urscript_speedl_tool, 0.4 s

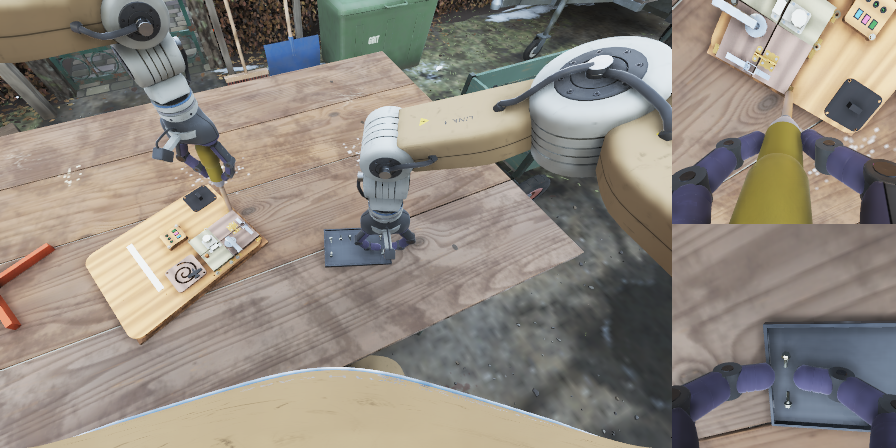R 107 561 295, 12 99 0, -99 12 3, 12, tips 0 -14 130, 0 14 130. L -247 429 399, 1 100 2, -98 0 18, 22, tips 0 19 145, 0 -20 146. Base. Head 0 57. Camera 579, 0 84 54, 100 0 0

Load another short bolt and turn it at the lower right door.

speedl(in_tool([0.000, 0.000, 0.000, 0.00, 0.00, 0.00]), a=5) # right
rq_move(231) # right
set_thumb([0.000, 0.000, 0.000]) # right
set_index([0.000, 0.000, 0.000]) # right
speedl(in_tool([-0.001, 0.001, -0.010, 0.00, 0.00, 0.00]), a=5) # left
rq_move(241) # left
set_thumb([0.000, 0.000, 0.000]) # left
set_index([0.000, 0.000, 0.000]) # left
set_base([0.000, 0.000, 0.000])
set_head([0.00, 0.00])
